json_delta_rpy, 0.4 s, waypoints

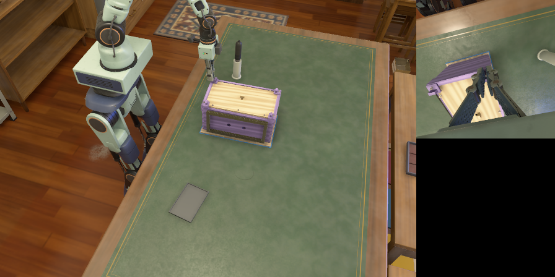R 366 162 949, 6 1 -100, -5 100 1, 6. Base. Camera 738 -1001 2000, -20 60 -77, 95 31 -1

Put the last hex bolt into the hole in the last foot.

{"arm": {"position": {"x": 0.0, "y": 1.3, "z": -1.1}, "rotation": {"roll": 0.0, "pitch": -0.1, "yaw": -0.1}, "grip": 0.00}, "base": {"forward": -0.1, "left": 0.2, "turn_left": 0.0}}
